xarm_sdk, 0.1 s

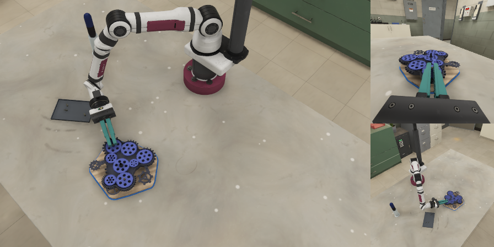R 468 -10 52, 42 89 -15, 90 -44 -7, 6. Camera 731 574 1024, -42 -39 -82, -68 73 0
arm.set_servo_cartesian([467.5, -10.4, 51.7, -154.2, -80.1, 38.6])
arm.set_gripper_position(64)

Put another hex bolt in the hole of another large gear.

arm.set_servo_cartesian([468.2, -9.8, 51.7, -154.6, -80.1, 39.1])
arm.set_gripper_position(213)
